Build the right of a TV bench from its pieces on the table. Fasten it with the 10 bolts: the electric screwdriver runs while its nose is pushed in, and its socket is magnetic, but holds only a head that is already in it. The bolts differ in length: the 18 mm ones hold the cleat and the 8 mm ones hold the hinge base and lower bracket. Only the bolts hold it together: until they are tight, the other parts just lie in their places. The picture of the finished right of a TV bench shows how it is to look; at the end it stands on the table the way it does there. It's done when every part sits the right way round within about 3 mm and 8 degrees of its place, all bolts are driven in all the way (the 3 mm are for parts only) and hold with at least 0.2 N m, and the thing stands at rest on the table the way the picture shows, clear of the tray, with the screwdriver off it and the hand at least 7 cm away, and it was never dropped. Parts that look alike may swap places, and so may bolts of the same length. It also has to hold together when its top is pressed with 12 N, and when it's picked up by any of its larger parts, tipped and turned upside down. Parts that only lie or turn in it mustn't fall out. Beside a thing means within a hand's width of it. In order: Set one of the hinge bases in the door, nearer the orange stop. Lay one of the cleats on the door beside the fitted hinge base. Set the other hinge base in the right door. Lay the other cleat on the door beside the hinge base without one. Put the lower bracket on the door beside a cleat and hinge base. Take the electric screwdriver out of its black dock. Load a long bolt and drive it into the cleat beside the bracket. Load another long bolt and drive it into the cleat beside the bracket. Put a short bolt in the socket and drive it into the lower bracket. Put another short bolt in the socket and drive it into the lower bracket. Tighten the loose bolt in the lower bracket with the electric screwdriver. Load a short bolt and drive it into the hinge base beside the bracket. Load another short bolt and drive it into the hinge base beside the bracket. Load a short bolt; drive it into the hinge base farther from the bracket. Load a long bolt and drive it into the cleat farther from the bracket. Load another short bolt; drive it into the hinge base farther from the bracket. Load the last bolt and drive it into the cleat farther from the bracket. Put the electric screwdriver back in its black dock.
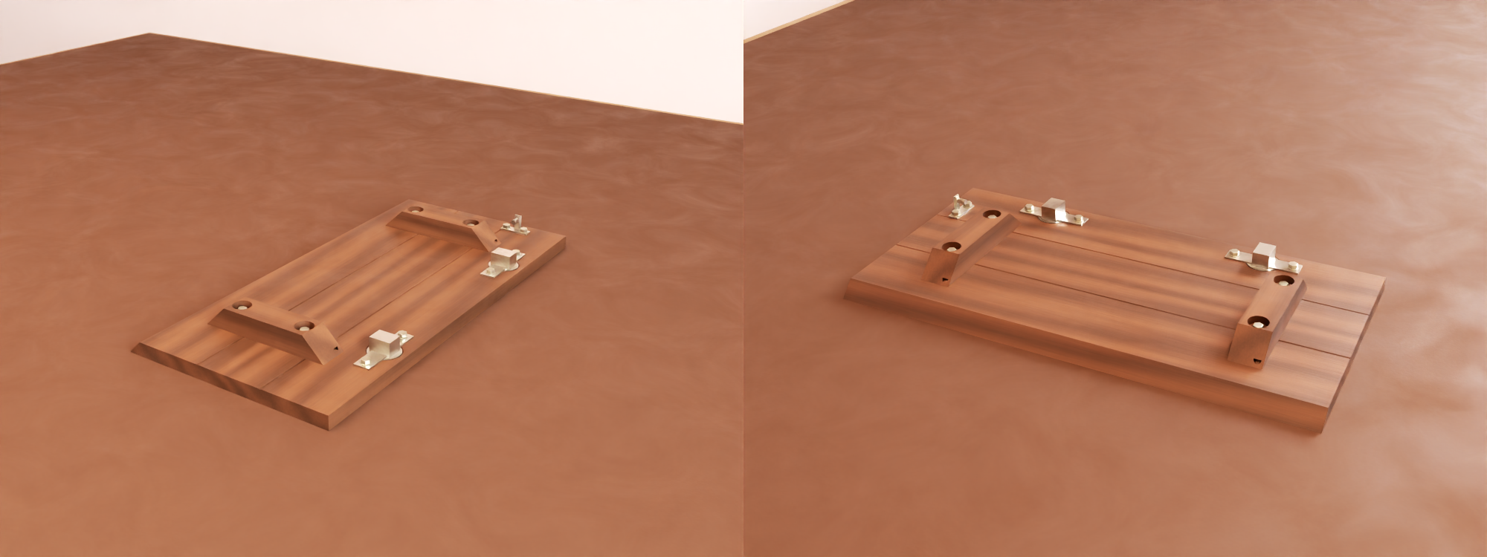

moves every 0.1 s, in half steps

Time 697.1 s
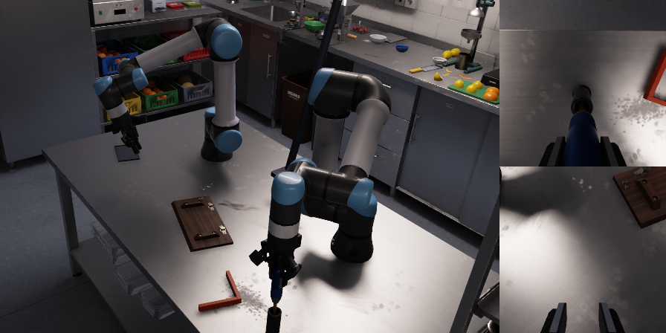C530 R405744696540592499497500400030 L537730497500600501438499578033

L502536501
L500532500
L500532500
L500526500
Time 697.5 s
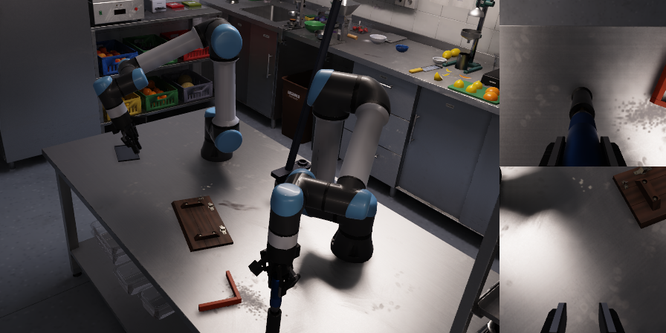C530 R405744696540592499497500400030 L537737498500600501438499578033

L500514500
L500502500
hold
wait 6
L501500498
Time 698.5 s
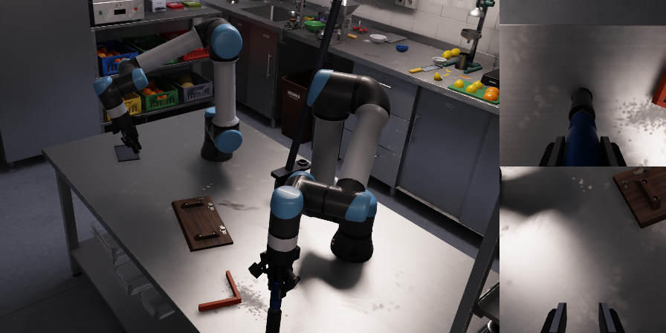C530 R405744696540592499497500400030 L537738498500600501438499578033

L501502498
hold
L500500500
L500502500
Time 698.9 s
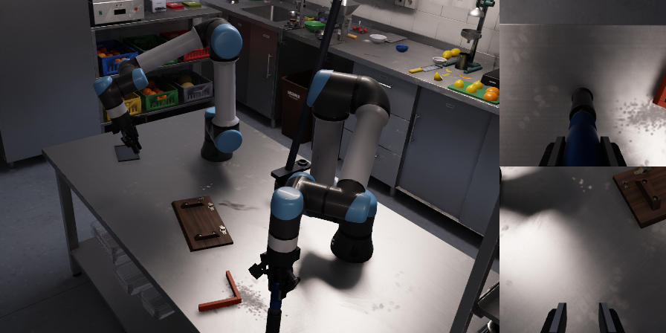C530 R405744696540592499497500400030 L537739497500600501438499578033

hold
L500502500
hold
L500500500
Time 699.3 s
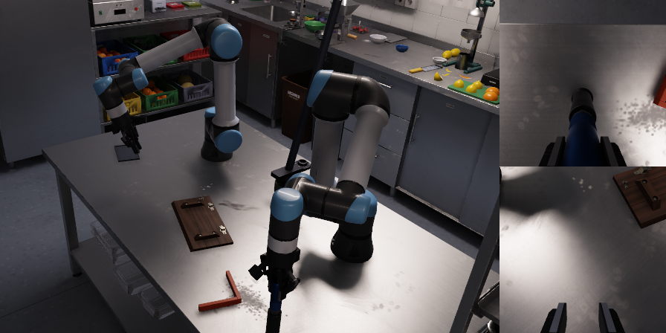C530 R405744696540592499497500400030 L537740497500600501438499578033

L500500500
L500502500
L500502500
L500502500
L500498500
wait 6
L500500500500500500524
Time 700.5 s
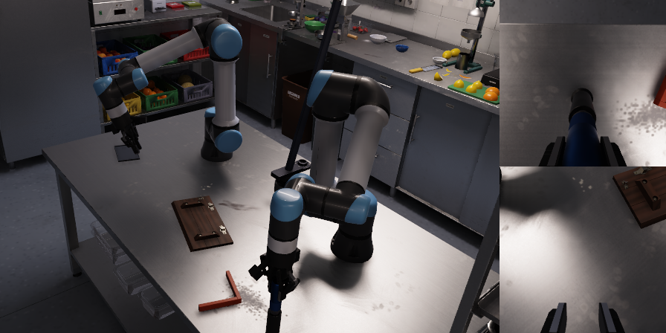C530 R405744696540592499497500400030 L537740497500600501438499578033

hold
hold
hold
hold
